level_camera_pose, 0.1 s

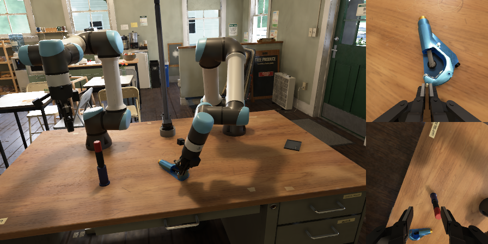R -441 329 866, 0 100 -1, -53 0 85, 54. L -25 601 946, -32 92 25, 83 14 54, 5. Camera 659, -2 37 93, 100 4 0
R390582466500600499447500585054 L494650487468592525583514554005

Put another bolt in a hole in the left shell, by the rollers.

L494651487469592524583515553020
